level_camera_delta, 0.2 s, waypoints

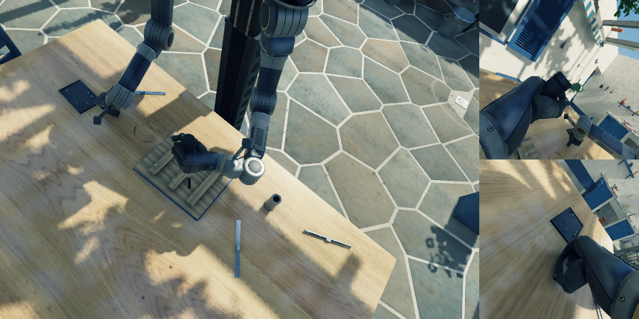R -376 910 598, 5 99 11, -87 -1 50, 0, tips 18 41 106, 19 51 107, 6 44 65, -10 42 58, -22 41 53. L -79 618 344, -71 10 70, 69 30 66, 0, tips 36 -63 103, 20 -36 70, 6 -34 71, -9 -30 66, -21 -29 65. Base. Camera 907, 15 89 42, 99 -17 0

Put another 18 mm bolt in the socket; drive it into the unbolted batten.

R500500500500500500500t500502499i501499499m500500500r500500500l500500500 L503486474520485502500t499498499i501491487m501492486r499488490l499488481 B500500500
